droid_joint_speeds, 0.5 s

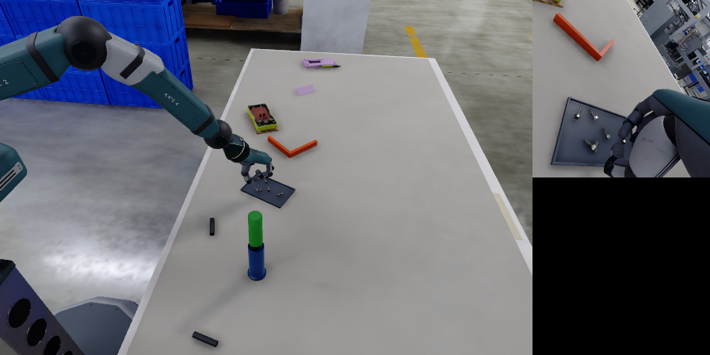R joints 62 68 77 -1 -8, 388 -594 815, -7 -5 -100, 57 -82 0, 3, tips 18 34 106, 18 60 108, 6 43 75. Torso joints 710. Base. Camera -420 -732 1551, 74 11 -66, 14 -99 0

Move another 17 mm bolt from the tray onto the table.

[-0.01, 0.05, -0.03, -0.02, 0.01, 0.97, 0.000, 0.000, 0.000, 0.000, 0.000, 0.000, 0.000, 0.000, 0.000, 0.000, 0.000, 0.000, 0.000]
